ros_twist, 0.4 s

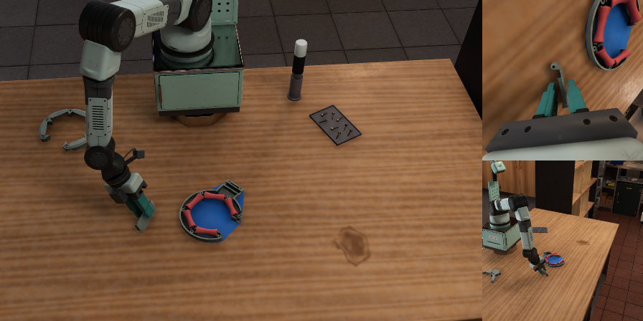R 424 -178 28, 22 41 -88, 43 77 47, 24. Camera 1486 -98 1429, -65 11 -75, 12 99 4

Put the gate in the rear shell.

twist: {linear: {x: 0.001, y: 0.003, z: -0.004}, angular: {x: 0.00, y: 0.00, z: 0.00}}
gripper: {position: 0.000}
